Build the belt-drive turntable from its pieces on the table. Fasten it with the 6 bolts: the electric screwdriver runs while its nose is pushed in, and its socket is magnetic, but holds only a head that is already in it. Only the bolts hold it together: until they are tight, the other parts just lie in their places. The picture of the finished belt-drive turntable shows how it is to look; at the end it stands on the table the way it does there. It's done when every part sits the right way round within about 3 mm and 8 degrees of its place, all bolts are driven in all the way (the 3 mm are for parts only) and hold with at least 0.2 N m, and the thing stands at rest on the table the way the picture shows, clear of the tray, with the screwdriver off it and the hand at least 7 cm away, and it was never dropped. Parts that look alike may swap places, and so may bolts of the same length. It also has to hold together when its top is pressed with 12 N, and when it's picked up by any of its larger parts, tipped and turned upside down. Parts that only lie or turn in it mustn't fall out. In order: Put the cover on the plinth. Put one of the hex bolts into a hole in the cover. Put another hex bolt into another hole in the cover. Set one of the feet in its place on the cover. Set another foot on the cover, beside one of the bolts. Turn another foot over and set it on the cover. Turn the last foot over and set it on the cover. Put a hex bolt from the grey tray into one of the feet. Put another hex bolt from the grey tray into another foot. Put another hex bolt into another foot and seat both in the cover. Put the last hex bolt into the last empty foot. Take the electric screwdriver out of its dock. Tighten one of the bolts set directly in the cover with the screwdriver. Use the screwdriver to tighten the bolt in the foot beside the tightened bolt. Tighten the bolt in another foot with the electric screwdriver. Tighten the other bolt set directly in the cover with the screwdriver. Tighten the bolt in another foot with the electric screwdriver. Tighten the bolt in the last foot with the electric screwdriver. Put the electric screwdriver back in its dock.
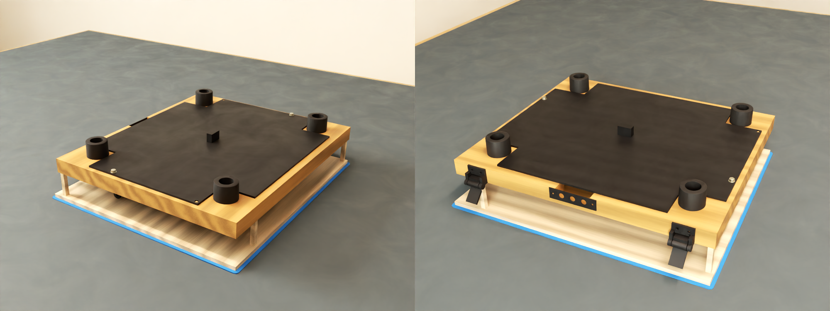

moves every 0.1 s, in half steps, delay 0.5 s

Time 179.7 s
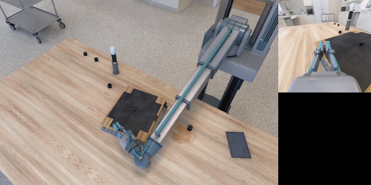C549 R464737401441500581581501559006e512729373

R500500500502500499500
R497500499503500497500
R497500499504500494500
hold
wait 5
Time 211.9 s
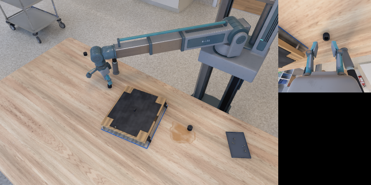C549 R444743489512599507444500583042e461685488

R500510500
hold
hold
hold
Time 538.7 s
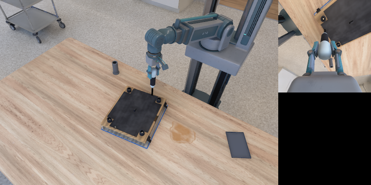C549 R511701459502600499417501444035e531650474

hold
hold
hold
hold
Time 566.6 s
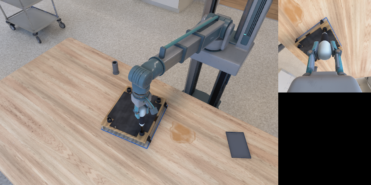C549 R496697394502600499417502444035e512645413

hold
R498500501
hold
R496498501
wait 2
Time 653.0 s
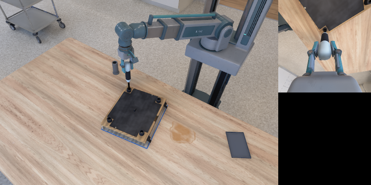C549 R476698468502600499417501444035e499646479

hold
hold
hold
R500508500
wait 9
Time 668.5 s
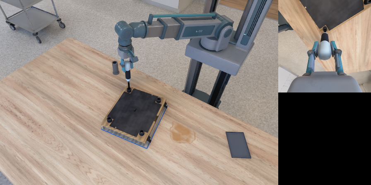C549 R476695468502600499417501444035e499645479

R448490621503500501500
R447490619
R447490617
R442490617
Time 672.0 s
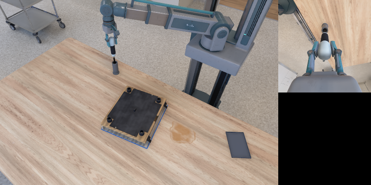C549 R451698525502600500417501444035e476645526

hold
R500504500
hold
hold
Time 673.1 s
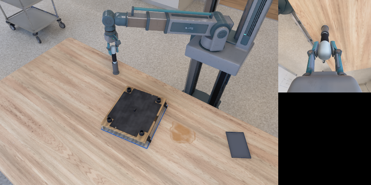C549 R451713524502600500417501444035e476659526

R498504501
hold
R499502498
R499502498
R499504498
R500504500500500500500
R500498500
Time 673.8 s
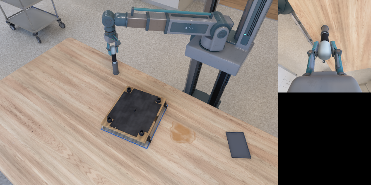C549 R450713525502600500417501444035e476659526

hold
hold
hold
hold
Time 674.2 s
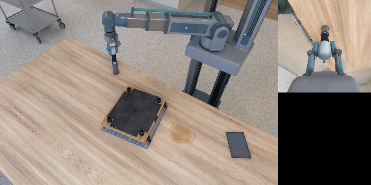C549 R450714524502600500417502444035e476660525

hold
hold
hold
R500500500500500500515
R500500500500500500508
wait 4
R500494500500500500516
R500476500
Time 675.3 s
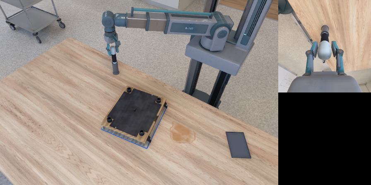C549 R450714524502600500417502444049e476660525

R500452500
R502430499
R502418499
R502420499
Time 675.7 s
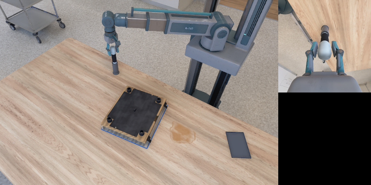C549 R450714524502600500417502444043e476660526

R500432500
R500448500
R500466500
R500480500
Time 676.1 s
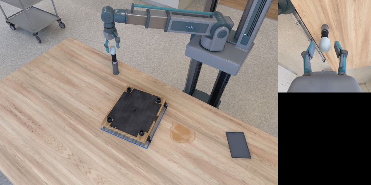C549 R451705524502600500417502444059e476654525

hold
hold
hold
hold
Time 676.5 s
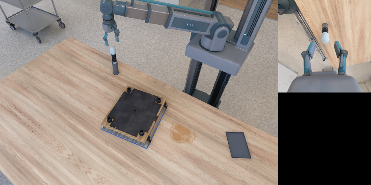C549 R451694524502600500417502444059e476643525

hold
hold
hold
hold
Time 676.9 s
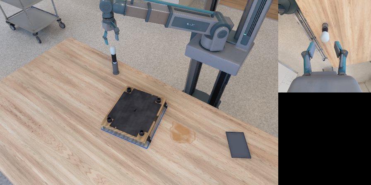C549 R451692524502600500417502444059e475641525

hold
hold
hold
hold
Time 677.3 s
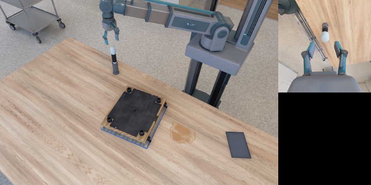C549 R451692524502600500417502444059e475641525

hold
hold
hold
hold
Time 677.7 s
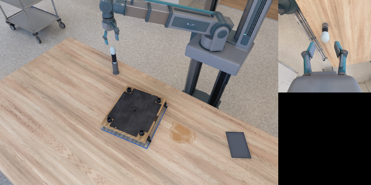C549 R451692524502600500417502444059e475641525

done
